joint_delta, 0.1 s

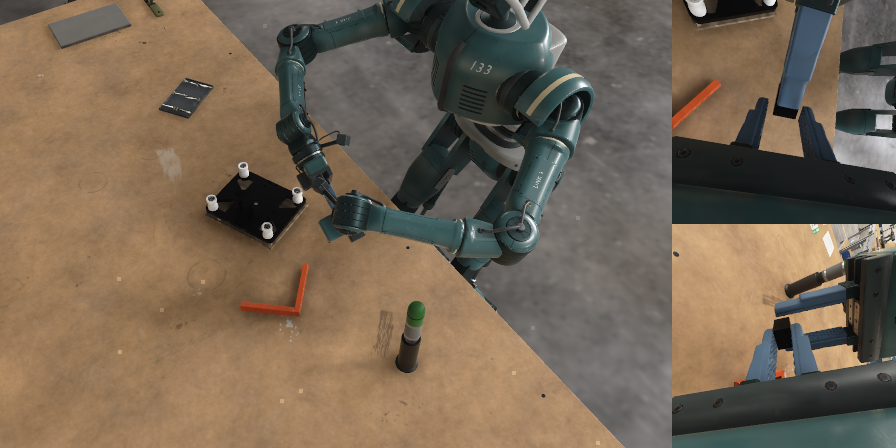R joints 75 28 -81 90 -64 42 -120, 489 76 172, 0 86 -50, 28 48 83, 18. L joints 78 33 -71 78 -69 93 -49, 491 103 164, -28 -48 -83, -96 14 24, 36. Torso joints 324. Base. Camera 988 813 1256, -34 -52 -78, -83 55 0

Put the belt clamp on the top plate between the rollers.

R500504501503501502500492 B500500500
